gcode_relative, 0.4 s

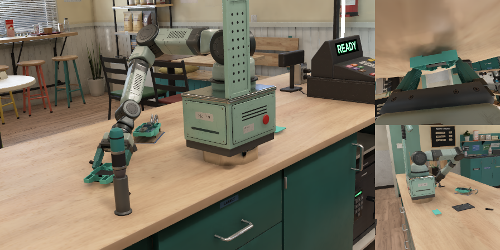R 193 375 30, -36 70 -61, -89 -45 1, 85. Camera -1038 1251 552, 68 -69 -26, -72 -69 -5

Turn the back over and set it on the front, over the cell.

G91 G1 X0.8 Y-0.3 Z15.0 A0.0 B0.0 C0.0 S80.9
